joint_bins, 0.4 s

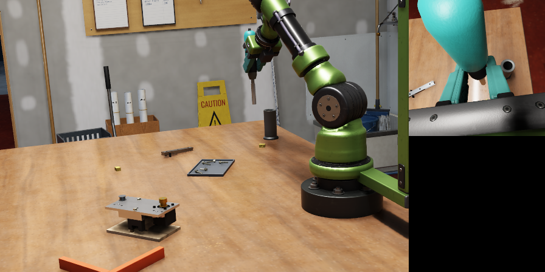R joints 56 37 -57 88 65 45 106, -14 -615 239, 9 -75 -66, -99 -13 0, 30. Camera 561 1185 455, -22 -95 -22, -97 24 -7

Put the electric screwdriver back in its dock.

138 178 95 98 156 135 162 0
